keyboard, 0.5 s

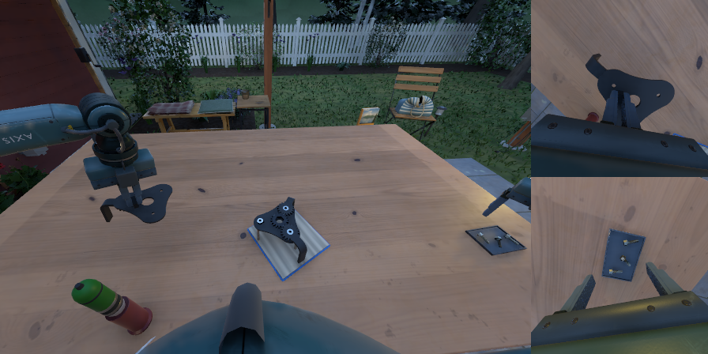R 665 426 296, 0 100 0, 58 0 -82, 90. L -318 338 305, -19 98 -5, 76 18 63, 8. Base. Head -5 41. Camera 503, 0 66 75, 100 0 0

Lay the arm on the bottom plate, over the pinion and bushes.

L> d110 r6 s2 i1 e2 l4 x8
